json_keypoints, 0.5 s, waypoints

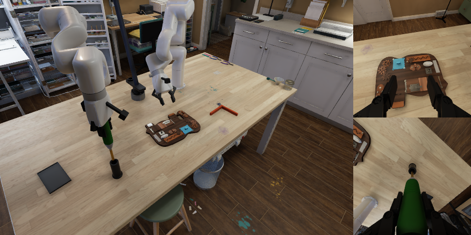R 494 -444 299, 0 1 -100, 58 -82 0, 37. L 360 -21 173, 74 -17 -65, -22 -97 0, 60. Camera 1099 -630 826, -57 53 -63, 66 75 2
{"right": {"points": [494.0, -445.4, 418.9, 478.2, -421.1, 299.1, 510.8, -467.5, 298.8]}, "left": {"points": [271.1, -0.6, 250.7, 351.3, -60.2, 173.2, 369.2, 17.6, 173.0]}}

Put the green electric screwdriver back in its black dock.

{"right": {"points": [494.0, -445.3, 388.9, 488.7, -435.9, 269.0, 500.4, -452.6, 268.9]}, "left": {"points": [270.0, -1.0, 250.9, 350.9, -60.4, 174.0, 368.6, 17.4, 173.9]}}
